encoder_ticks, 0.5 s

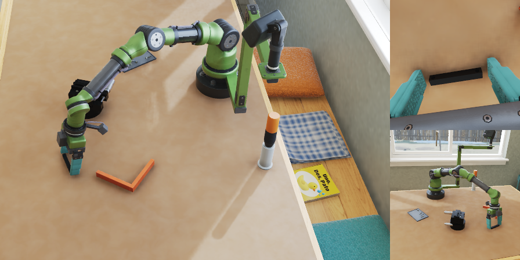R joints -26 66 21 48 -46 68 9, 531 346 16, 20 6 -98, -31 95 -1, 89. Camera 364 1585 1354, -13 -70 -70, -99 14 4
1753,2803,2292,2589,1525,2821,2149,89

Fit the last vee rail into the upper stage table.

1753,2802,2291,2589,1524,2823,2149,64
